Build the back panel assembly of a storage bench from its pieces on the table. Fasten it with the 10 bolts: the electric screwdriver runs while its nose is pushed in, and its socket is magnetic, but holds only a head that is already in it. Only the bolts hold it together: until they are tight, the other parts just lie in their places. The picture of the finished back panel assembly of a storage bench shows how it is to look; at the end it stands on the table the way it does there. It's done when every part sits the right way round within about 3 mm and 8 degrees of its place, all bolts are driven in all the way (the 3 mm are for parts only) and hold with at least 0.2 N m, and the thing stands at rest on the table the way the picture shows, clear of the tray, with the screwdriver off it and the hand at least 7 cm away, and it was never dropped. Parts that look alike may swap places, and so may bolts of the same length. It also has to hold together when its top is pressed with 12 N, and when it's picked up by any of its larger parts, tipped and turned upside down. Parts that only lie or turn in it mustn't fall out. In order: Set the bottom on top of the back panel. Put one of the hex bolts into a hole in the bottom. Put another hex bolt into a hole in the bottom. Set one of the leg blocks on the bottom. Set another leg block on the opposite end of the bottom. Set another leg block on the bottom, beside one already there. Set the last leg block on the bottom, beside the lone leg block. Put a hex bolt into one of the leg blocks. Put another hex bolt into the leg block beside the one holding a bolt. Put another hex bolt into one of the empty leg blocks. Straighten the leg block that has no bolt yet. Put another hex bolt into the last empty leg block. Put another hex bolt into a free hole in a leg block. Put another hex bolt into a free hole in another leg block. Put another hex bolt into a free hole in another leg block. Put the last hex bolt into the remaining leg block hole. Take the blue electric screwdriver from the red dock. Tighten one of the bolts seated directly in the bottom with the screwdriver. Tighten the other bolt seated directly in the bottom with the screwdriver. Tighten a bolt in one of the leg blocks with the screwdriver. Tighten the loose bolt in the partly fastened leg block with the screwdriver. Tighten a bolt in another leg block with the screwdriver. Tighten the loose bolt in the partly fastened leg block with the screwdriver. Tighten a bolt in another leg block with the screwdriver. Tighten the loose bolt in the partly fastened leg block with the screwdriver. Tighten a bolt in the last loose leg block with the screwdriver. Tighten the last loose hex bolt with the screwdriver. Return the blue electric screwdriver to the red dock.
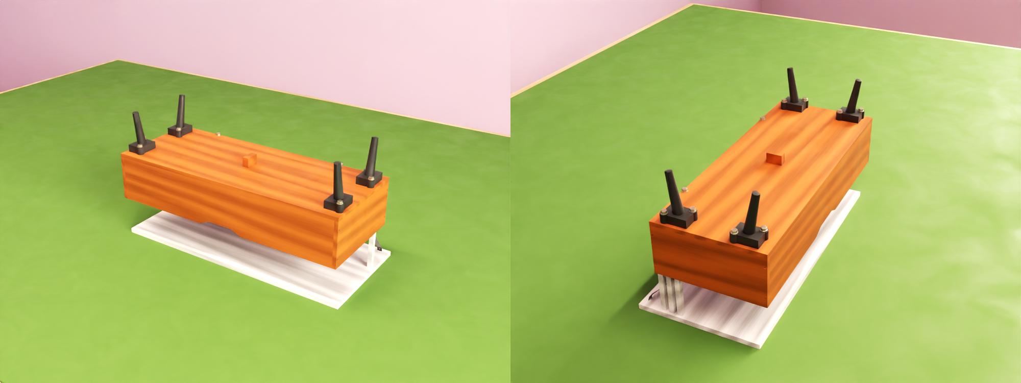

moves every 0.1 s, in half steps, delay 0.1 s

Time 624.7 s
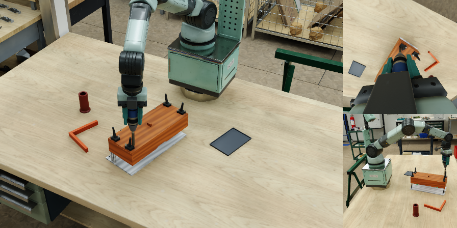C537 R468750570497600498400496496037e482665646

hold
hold
hold
R499508502
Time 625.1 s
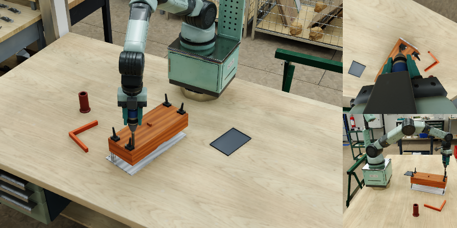C537 R468750569497600499400496496037e482665646

hold
R499508502
hold
R500508500
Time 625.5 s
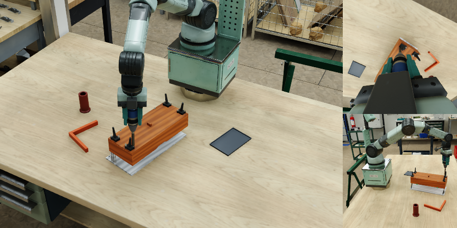C537 R468750570497600498400497496037e482665647

hold
R500508500
hold
R500510500
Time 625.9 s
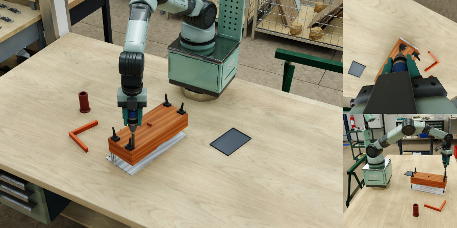C537 R468750569497600499400497496037e482665646

hold
hold
hold
R499510502
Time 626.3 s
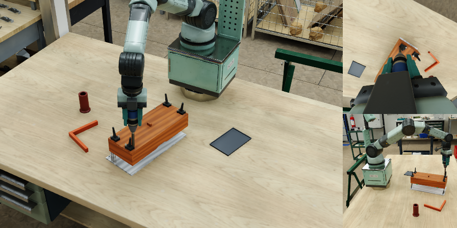C537 R468751569497600499400497496037e482665646

hold
hold
R500508500
hold
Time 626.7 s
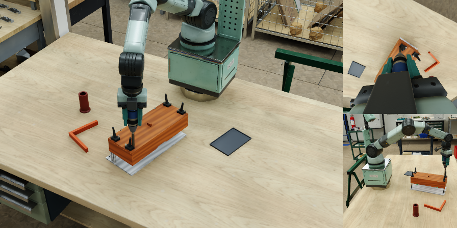C537 R468751570497600498400497496037e482665646

hold
hold
hold
hold
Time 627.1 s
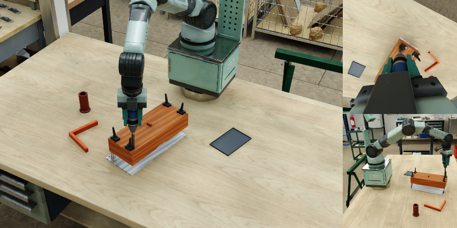C537 R468751569497600499400497496037e482665646

R500510500
hold
hold
R501508502
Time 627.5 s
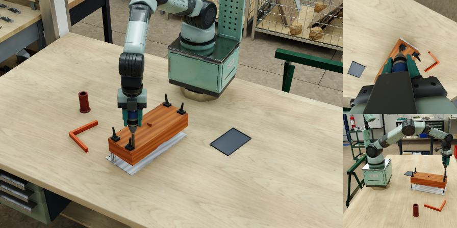C537 R468751569497600499400497496037e482666646

hold
R500510500
R500510500
hold
